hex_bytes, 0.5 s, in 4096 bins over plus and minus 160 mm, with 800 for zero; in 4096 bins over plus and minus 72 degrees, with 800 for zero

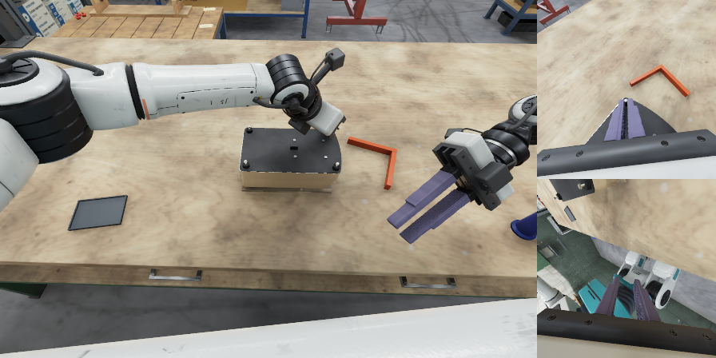R 231 384 171, -72 50 -47, 68 62 -39, 30. L 145 413 441, 47 77 43, 69 -1 -73, 6. Base. Head -5 55. Camera 1275, 0 82 58, 100 0 0

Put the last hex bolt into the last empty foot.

800800800800800800C31804808809801804800DBC800800800800800
